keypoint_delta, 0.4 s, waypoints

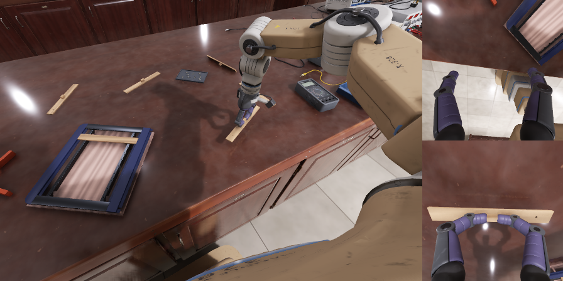R 124 499 504, 0 100 1, -58 1 -81, 13, tips 0 -16 129, 0 14 129. L -509 283 89, 0 100 0, 79 0 62, 126, tips 0 75 146, 0 -74 147. Base. Head -28 50. Camera 543, 0 77 64, 100 0 0

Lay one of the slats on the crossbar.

R500460500493500490507500510t500506497i500490495 L499500500502499498501499498 B500500499 E502500
